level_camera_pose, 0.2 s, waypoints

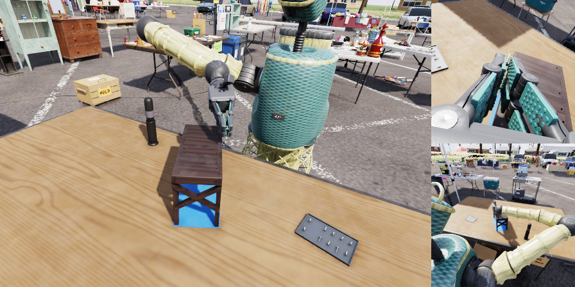R 45 313 594, 13 42 -90, -99 6 -12, 6. Base. Camera 564, 3 53 85, 100 -5 0
R511578399513542410401506488006 B500500500

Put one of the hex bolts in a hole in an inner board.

R499578404514528405401497485005
